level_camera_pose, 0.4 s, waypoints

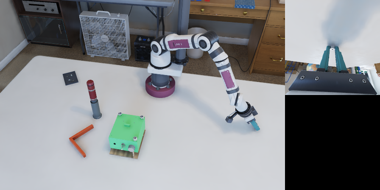R 518 1012 853, 57 82 6, -11 0 99, 17. Camera 1787, -2 68 73, 100 3 0
R630753463557582506489500599017

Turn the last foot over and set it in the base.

R627750463554584506489500599010
